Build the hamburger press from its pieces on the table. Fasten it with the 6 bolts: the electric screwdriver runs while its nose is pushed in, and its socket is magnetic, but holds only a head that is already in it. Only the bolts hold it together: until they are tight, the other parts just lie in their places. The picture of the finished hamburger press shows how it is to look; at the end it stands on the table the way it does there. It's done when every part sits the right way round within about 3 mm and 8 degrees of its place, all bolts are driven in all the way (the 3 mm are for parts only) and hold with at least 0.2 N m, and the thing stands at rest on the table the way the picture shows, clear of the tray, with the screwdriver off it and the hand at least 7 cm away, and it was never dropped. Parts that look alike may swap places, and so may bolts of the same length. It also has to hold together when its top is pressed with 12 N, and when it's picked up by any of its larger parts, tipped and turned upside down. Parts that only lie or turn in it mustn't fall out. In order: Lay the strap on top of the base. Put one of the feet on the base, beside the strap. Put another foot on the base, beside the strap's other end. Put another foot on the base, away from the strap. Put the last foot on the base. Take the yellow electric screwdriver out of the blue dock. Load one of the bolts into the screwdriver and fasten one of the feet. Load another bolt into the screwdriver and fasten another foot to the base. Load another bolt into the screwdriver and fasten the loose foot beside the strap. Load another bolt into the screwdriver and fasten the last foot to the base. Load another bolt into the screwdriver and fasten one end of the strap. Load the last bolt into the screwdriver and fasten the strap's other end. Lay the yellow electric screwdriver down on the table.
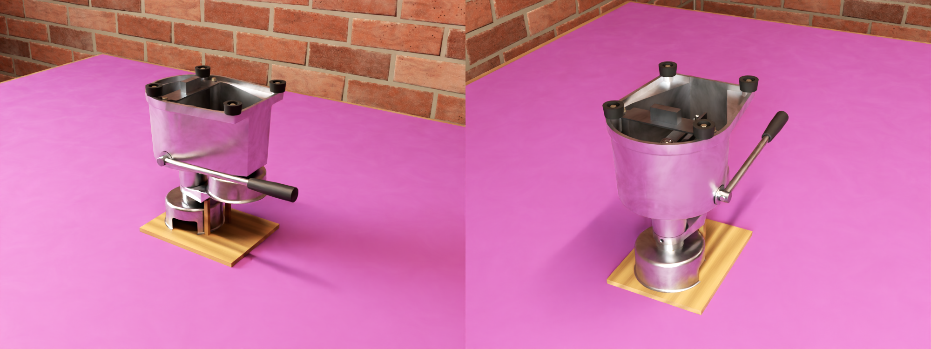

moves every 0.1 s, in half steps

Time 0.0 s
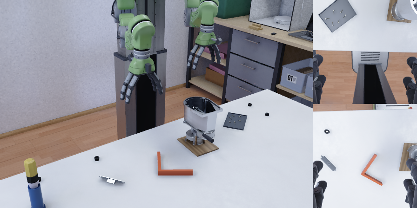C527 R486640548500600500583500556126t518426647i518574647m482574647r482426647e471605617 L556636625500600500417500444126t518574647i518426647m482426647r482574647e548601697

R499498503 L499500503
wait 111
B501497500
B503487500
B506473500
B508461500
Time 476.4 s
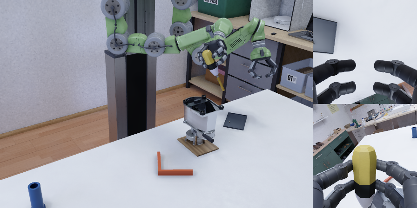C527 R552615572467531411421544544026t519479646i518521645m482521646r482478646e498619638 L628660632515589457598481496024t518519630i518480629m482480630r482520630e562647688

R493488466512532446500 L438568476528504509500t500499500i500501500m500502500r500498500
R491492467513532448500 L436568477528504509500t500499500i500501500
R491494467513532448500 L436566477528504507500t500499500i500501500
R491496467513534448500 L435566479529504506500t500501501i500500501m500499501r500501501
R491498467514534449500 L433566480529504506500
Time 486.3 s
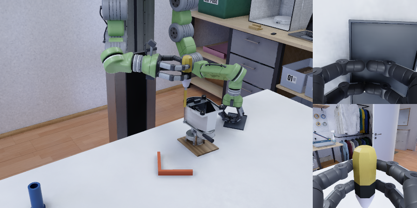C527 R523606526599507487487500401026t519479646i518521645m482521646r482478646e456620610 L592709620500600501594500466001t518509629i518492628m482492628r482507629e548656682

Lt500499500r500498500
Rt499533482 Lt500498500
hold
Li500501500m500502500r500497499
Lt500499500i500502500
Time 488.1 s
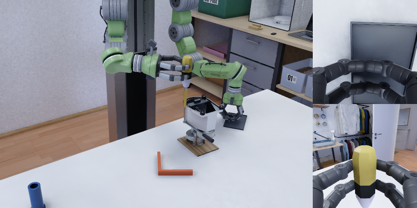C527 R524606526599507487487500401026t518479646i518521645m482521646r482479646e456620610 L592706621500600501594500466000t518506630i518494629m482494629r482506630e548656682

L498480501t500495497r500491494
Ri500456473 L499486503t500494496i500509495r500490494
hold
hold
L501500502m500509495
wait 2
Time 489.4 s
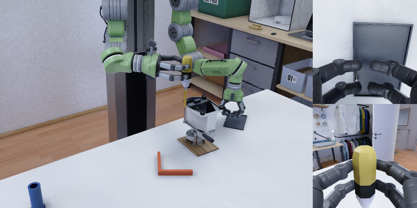C527 R524606526599507487487500401026t518479646i518521645m482521646r482479646e456620610 L592701620500600501594500466015t518516631i518485630m482485630r482515630e548654681

L499486503
Rm500455473 L499490503
hold
hold
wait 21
L499500503500498500500
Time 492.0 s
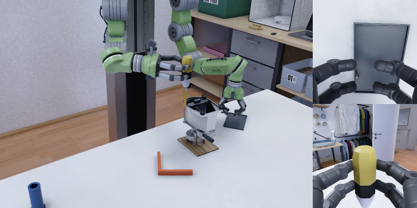C527 R524606526599507487487500401026t518479646i518521645m482521646r482479646e456620610 L592700621500600501594500466024t518520631i518481631m482480631r482520630e548654681

L498500501500490500500
L497498499500480500500
L497498497498468501500
L495498498499458503500
L495498498501448502500
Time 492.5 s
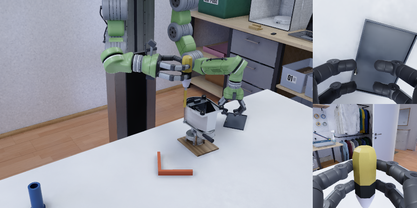C527 R524606526599507487487500401026t518479646i518521645m482521646r482479646e456620610 L591700620499600501600501492024t518520631i518480631m482480631r482520630e548653681

L494500496501442502500
Rt501533482 L493500494501440502500
L493498494501442502500
L493498494501442502500
L493498494499442503500
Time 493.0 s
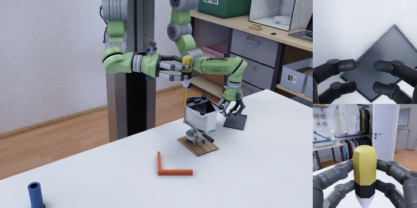C527 R524606526599507487487500401026t519479646i518521645m482521646r482479646e456620610 L589700617497600502590502545024t518520631i518480631m482480631r482520630e549651680

L492498497499440503500
L492498497501440502500e501500497
Rt499533482 L493500494501442502500
L493498494501442502500
L494498496499440503500
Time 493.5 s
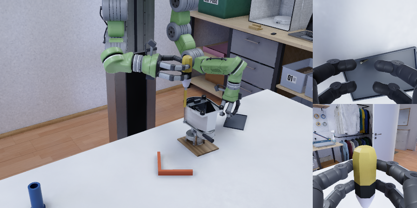C527 R524606526599507487487500401026t518479646i518521645m482521646r482479646e456621610 L587700615495600500554503584024t518520631i518480631m482480631r482520630e548650680

Rt500533482 L494500496499440503500
L494498496502440504500
L493498494502442504500
L494498496501442502500
L494498496501440502500
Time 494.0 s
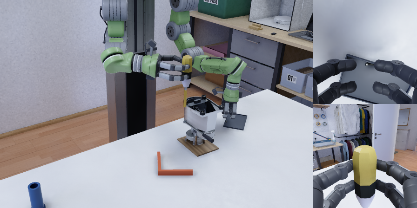C527 R524606526599507487487500401026t518479646i518521645m482521646r482479646e456621610 L586700613494600498502502600024t518520631i518480631m482480631r482520630e548648680

L491498495501440502500
L491498495499442503500
L494498496499442503500
L494500496502442504500e499500498
L493498494502440504500
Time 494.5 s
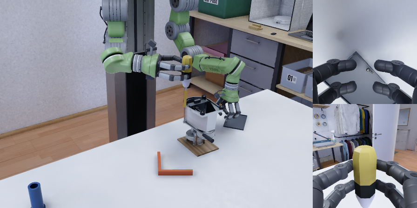C527 R524606526599507487487500401026t518479646i518521645m482521646r482479646e456621610 L584700611493600495450501587024t518520631i518480631m482480631r482520630e547646680

L493498494501444502500
L494496496501450502500
L495498498501460502500
L496498502499472503500
L498500501498484501500
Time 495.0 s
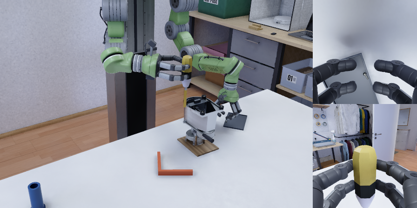C527 R524606526599507487487500401026t518479646i518521645m482521646r482479646e456621610 L583699610494600493422499563024t518520631i518480631m482480631r482520630e547645680

hold
hold
L499498503500500500500
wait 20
Ri500456474
hold
L501498502500502500500
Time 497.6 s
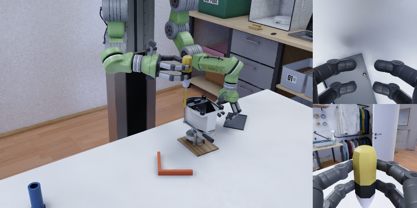C527 R524606526599507487487500401026t518479646i518521645m482521646r482479645e456621610 L583699610494600493421499562024t518520631i518480631m482480631r482520630e547645681

L502498504500508500500
L500498504500518500500
L501500506500530500500
L502500508500540500500
L504498509499550498500
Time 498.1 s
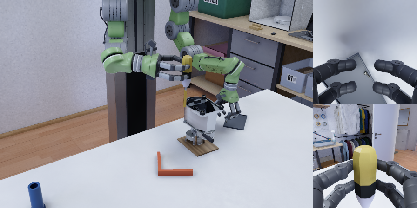C527 R524606526599507487487500401026t518479646i518521645m482521646r482479645e456621610 L583699611492600495439499579024t518520631i518480631m482480631r482520630e547645680

L504498509499556498500
Ri500455473 L503498512500560500500
L503500512500560500500
L502498510500560500500
L502498510499560498500
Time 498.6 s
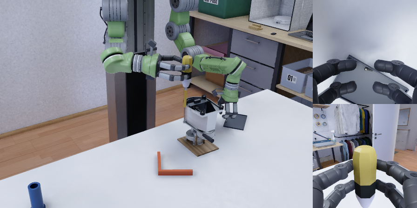C527 R524606526599507487487500401026t518479646i518521645m482521646r482479645e456621610 L584699613491600499489500599024t518520631i518480631m482480631r482520630e548646680

L502500510499560498500
L502500510500560500500
L504498509500560500500
L502500510500560500500
L502500510502560499500
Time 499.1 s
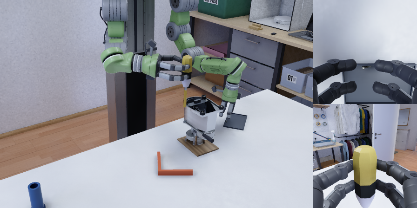C527 R524606526599507487487500401026t518479646i518521645m482521646r482479645e456621610 L585700616492600503543500590024t518520631i518480631m482480631r482520630e548647679

L502498510502558499500e502512495
L502498510500558500500
L502498510500560500500
L503498512500560500500
L503500512500560500500
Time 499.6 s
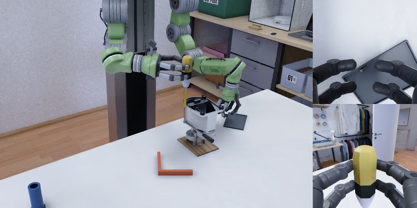C527 R524606526599507487487500401026t518479646i518521645m482521646r482479645e456622609 L585700619495600507583500555024t518520631i518480631m482480631r482520630e548650679

L502498510500560500500
L503496507502560499500
L502500510502558499500
L502500510500556500500
L501500511500552500500
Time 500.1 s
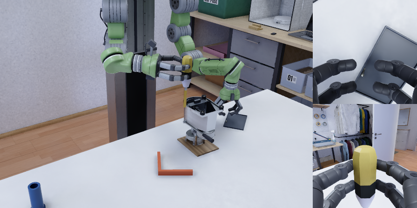C527 R524606526599507487487500401026t518479646i518521645m482521646r482479645e456622609 L586699621500600509600500505024t518520631i518480631m482480631r482520630e547652680

L502498508500544500500
L501498506502530499500
L502498504500518500500
L502500504500508500500
hold
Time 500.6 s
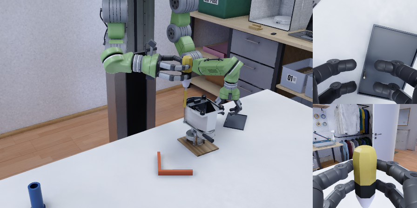C527 R524606526599507487487500401026t518479646i518521645m482521646r482479645e456622609 L587699622502600510599500485024t518520631i518480631m482480631r482520630e547653680

L499498503
hold
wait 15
L501500502
L503510501504500500500
L507522501508500498500
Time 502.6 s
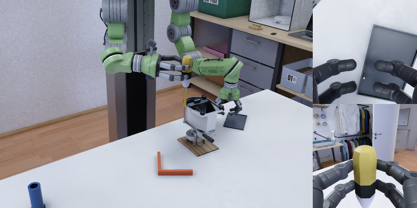C527 R524606526599507487487500401026t518479646i518521645m482521646r482479645e456622609 L587700622502599511599500485024t518520631i518480631m482480631r482520630e547653680

L509530500510500498500
L509534500510500498500
L506528499508500498500
L504518500
L505508502
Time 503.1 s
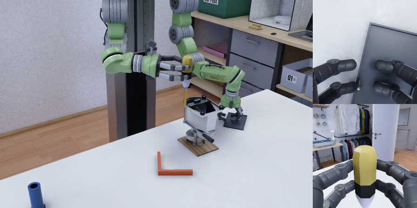C527 R524606526599507487487500401026t518479646i518521645m482521646r482479645e456622609 L589707621503598518599500485024t518520631i518480631m482481630r482520630e549654676

L507506506
L511506504
L512506503m500499502
L512506503
L512506503m500499503
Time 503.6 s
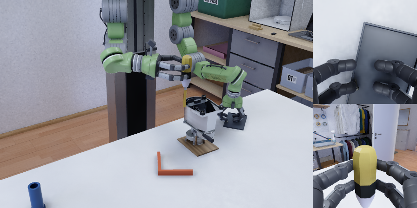C527 R523606526599507487487500401026t518479646i518521645m482521646r482479645e456622609 L591708621503598518599500485024t518520631i518480631m482480629r482520630e550654675

L512502503m500499503
L508496503m500498503
L500480504
L491462504
L488456503m500500499
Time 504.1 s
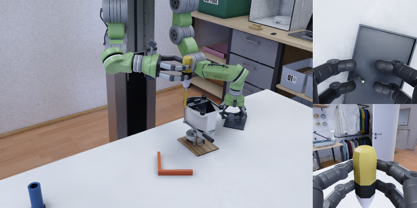C527 R524606526599507487487500401026t518479646i518521645m482521646r482479645e456622609 L593704621503598518599500485024t518520631i518480631m482479632r482520630e551653675

L489462505m500501499
L495478504
L498492501
hold
hold
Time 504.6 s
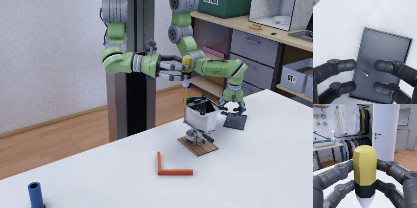C527 R524606526599507487487500401026t518479646i518521645m482521646r482479645e456622609 L591699621503598518599500485024t518520631i518480631m482480631r482520630e550651675

hold
hold
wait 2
Rt500533481
hold
hold
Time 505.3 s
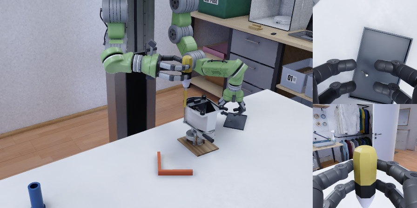C527 R524606526599507487487500401026t518480645i518521646m482521646r482479645e456622609 L591699621503598518599500485024t518520631i518480631m482480631r482520630e550651675

Rt500533482
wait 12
Ri499455472
hold
L499498503497494499500
L497500503495486498500
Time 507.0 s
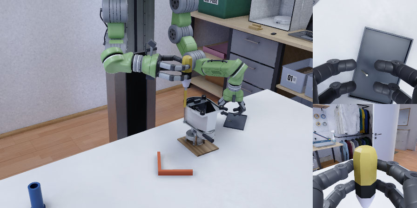C527 R524606526599507487487500401026t518480645i518522646m482521646r482479645e456622609 L591699621503598517599499488024t518520631i518480631m482480631r482520630e550651675

L497500503495476498500
L495500504492466497500
L493500503492458497500
L491500504490452498500
L491498504490450498500
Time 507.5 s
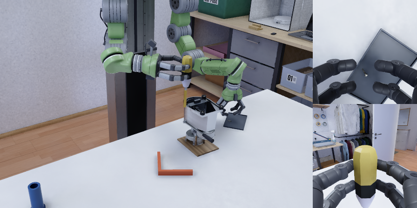C527 R524606526599507487487500401026t518480645i518522646m482521646r482479645e456622609 L589700621500599511597497523024t518520631i518480631m482480631r482520630e549651678

L491498504490450498500
L493498503490450498500
Rm500454472 L493498503490452498500
L493498503492456497500
L493500503493464499500
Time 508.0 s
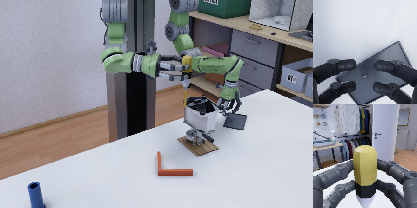C527 R524606526599507487487500401026t518480645i518522646m482521646r482479645e456622609 L587700621500600503578498562024t518520631i518480631m482480631r482520630e546651683

L495500503496476500500
L497498503497484499500
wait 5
Rt500532483
hold
hold
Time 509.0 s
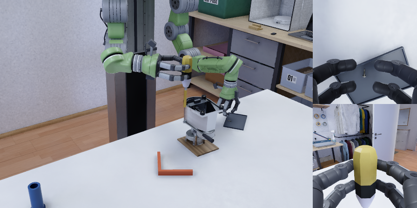C527 R524606526599507487487500401026t519480645i518521646m482521646r482479645e456622609 L587700621500600501572499569024t518520631i518480631m482480631r482520630e545651684

hold
hold
hold
hold
Rr500544473
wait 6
Lt500495500i500505500m500506499r500495500
hold
Li500505500r500495500
Lt500497500i500504500m500504500r500496500
Lt500501499i500502499m500502499r500498499
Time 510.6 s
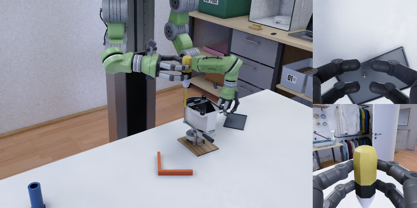C527 R524606526599507487487500401026t519480645i518521646m482521646r482479645e456622609 L587700621500600501572499569013t518514631i518486631m482486630r482514630e545651684

Lt500498498i500506497m500505498r500495498
Lt500495497i500509495m500509495r500491495
Lt500494497i500510495m500510495r500490495
L501506502t500495498i500507497e501510497
L501516502t500502503i500493504m500494504r500506504
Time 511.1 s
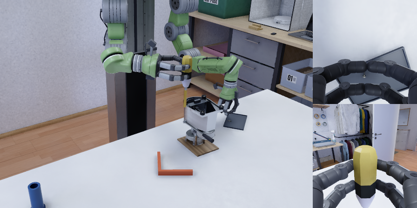C527 R524606526599507487487500401026t519480645i518521646m482521646r482479645e456622609 L587701621500600501572499569000t518509628i518496626m482494626r482507626e545651684

L501526502500498500500
Ri500454471m500454471 L500534500i500492504
L500534500498498501500
L498526501t500501500
L499518503
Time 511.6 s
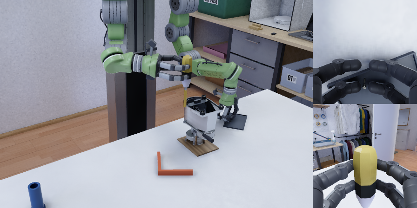C527 R524606526599507487487500401026t519480645i518521646m482521646r482479645e456623609 L587708621499600501571500570010t518513631i518487630m482487631r482513631e545654685

L499512503
hold
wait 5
Lt500499500i500501500m500501500r500499500
Lt500497498i500504498m500504498r500496498
hold
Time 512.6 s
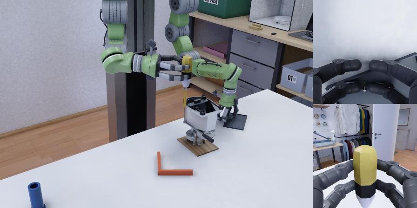C527 R524606526599507487487500401026t519480645i518521646m482521646r482479645e456623609 L587709621500600501571500570008t518512630i518488630m482488630r482512630e545655685

Li500504498
L501500502t500498500m500502499r500498499
L499498503
L499498503i500501500
Lt500499500i500501500m500502500r500498500
Lt500499500i500502500
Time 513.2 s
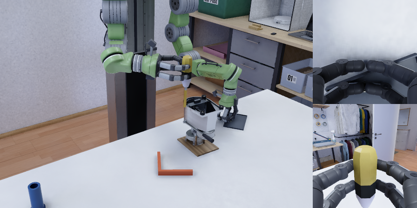C527 R524606526599507487487500401026t519480645i518521646m482521646r482479645e456623609 L587710621500600501571500570001t518509629i518492628m482492628r482508628e545655685

hold
Lt500499500m500502500r500498500
Lt500499500i500501500
Lt500498500i500501500
L498500501i500502500
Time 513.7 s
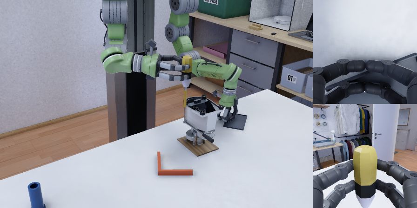C527 R524606526599507487487500401026t519480645i518521646m482521646r482479645e456623609 L587709621500600501571500570000t518507629i518493629m482493629r482507629e545655685

hold
Lm500502499r500497499
hold
hold
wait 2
L498498501t500497498i500504498m500505498r500495498
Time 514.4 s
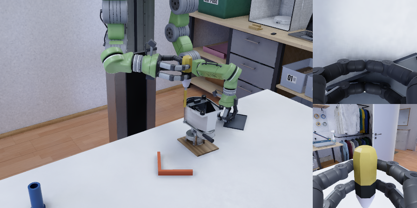C527 R524606526599507487487500401026t519480645i518521646m482521646r482479645e456623609 L587710621500600501571500570000t518507630i518494629m482493629r482507629e545655685

L499492503t500495497i500507496m500508496r500492496
L501486502i500507496
L501480502i500507496m500508495r500492495
L499478503
L499480503
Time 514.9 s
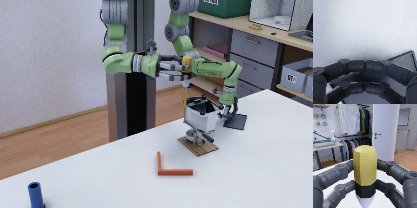C527 R524606526599507487487500401026t519480645i518521646m482521646r482479645e456623609 L587706621500600501571500570000t518506629i518495629m482493629r482507629e545654685

L501484502
L500490500
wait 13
Rt500532484
hold
hold
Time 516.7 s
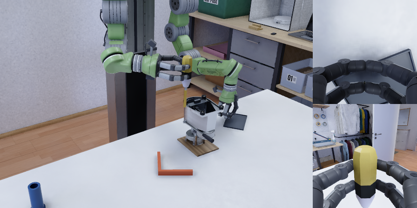C527 R524606526599507487487500401026t519479646i518521646m482521646r482479645e456623609 L587704621500600501571500570000t518506629i518495629m482493629r482507629e545653684

hold
Rt500532483
hold
R502498504
R510498508e504510500 L503494497496504500500
R523500516e507522506 L503488488487508501500
R542504529e513532514 L506480475479516503500e503502503
R559502541500502500500e517538523 L508470465471522504500
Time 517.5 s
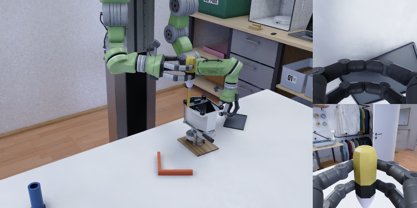C527 R528607529599507487486500401026t519479645i518521646m482521646r482479645e457627611 L587702617498600493575506565000t518506629i518495629m482493629r482507629e545655685

R573504552501504502500i500454470 L511462457462528504500e505498506
R584508558501504502500e520530539 L510458451455534503500
R588502563498504501500 L511454447450534501500e508502507
R590510562501506502500e519522537 L506462451450534501500
R588502563501506502500e519520531 L506456451449532499500e506502508
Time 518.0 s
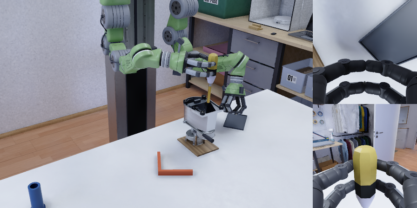C527 R550609543598509482482500402026t519479645i518521646m482521646r482479645e463633621 L590691603489589457590528534000t518506629i518495629m482493629r482507629e547656686

R587512563501506502500 L501462455450532497500
R585504564498506501500 L501458455447530496500
R582510568498506501500 L500462456446528497500
R583510570499508498500 L500460458446526497500e511506499
R580512569501510497500 L500460458447526496500
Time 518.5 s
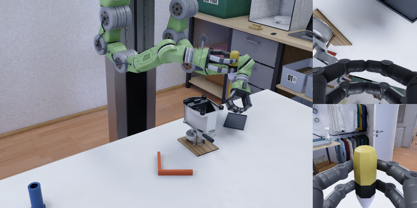C527 R573612559597509476476500403026t519479645i518521646m482521646r482479645e466636629 L590681590475562426595532494000t518506629i518495629m482493629r482507629e549658687

R571512564500510496500 L498460457446526494500
R560512554498508496500 L495462456446526494500
R542508538499506498500 L495462456446524494500e527498478
R525504526499504498500e509504505 L494462454446524494500
R509500515 L494466459451520494500e534490469
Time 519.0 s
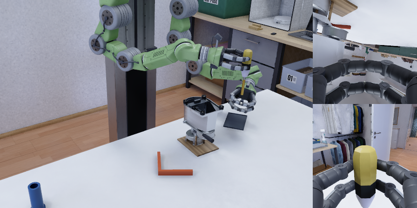C527 R587614571595507470469500405026t519480645i518521646m482521646r482479645e469636633 L589670578458525413591515461000t518506629i518495629m482493629r482507629e557659682

Re502506499 L493472466457516493500
L495472476469510495500e522480477
Re503510497 L493488485481506498500
L497486493490504498500e508484490
R496504502
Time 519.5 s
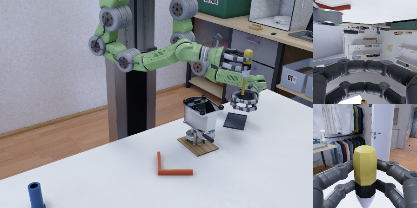C527 R588616572595507470469500405026t519480645i518521646m482521646r482479645e469637633 L588665572450505413587501450000t518506629i518495629m482493629r482507629e562658676

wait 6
Rm500454470
hold
Rr500544474
hold
Rt500532484
hold
hold
